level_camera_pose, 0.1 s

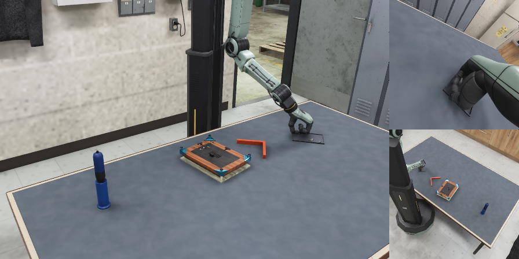R 524 836 1643, -2 100 5, 100 2 3, 0, tips 22 48 128, 25 64 130, 8 53 82, -14 50 73. Base. Camera 836, 0 44 90, 100 -1 0
R631709661498600505600502503000t500500500i500500500m500500500r500500500 B500500500

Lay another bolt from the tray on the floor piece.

R631708661498600505600502503000t501502500i500499499
